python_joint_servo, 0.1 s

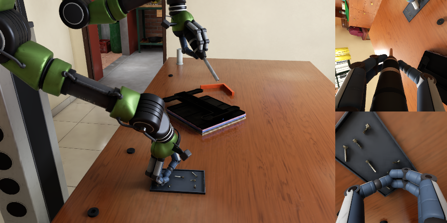R joints -6 -13 76 38 -42 111, 350 -152 3, -5 -5 -100, -63 -77 7, 0, tips 0 -5 127, 12 6 129, -12 6 129. L joints -3 -10 121 7 -106 -45, 461 110 306, 47 -58 -67, -43 51 -75, 20, tips 0 20 144, 12 -16 146, -12 -17 145. Torso joints 812. Base. Camera 378 -781 511, -2 90 -42, 100 2 -2
right.servo_j([-0.108, -0.234, 1.330, 0.666, -0.739, 1.943])
right.gripper.move(0.000)
right.move_thumb(0.000, -0.005, 0.127)
right.move_index(0.012, 0.006, 0.129)
right.move_middle(-0.012, 0.006, 0.129)
left.servo_j([-0.053, -0.170, 2.117, 0.123, -1.855, -0.787])
left.gripper.move(0.020)
left.move_thumb(0.000, 0.020, 0.144)
left.move_index(0.012, -0.016, 0.146)
left.move_middle(-0.012, -0.017, 0.145)
torso.move(0.812)
base.move(0.000, 0.000, 0.000)

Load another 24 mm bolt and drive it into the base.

right.servo_j([-0.108, -0.232, 1.323, 0.670, -0.734, 1.939])
right.move_thumb(0.000, -0.004, 0.126)
right.move_index(0.012, 0.004, 0.129)
right.move_middle(-0.012, 0.004, 0.129)
left.servo_j([-0.053, -0.170, 2.118, 0.122, -1.857, -0.786])
left.gripper.move(0.005)
left.move_thumb(0.000, -0.011, 0.128)
left.move_index(0.012, 0.005, 0.137)
left.move_middle(-0.012, 0.008, 0.133)
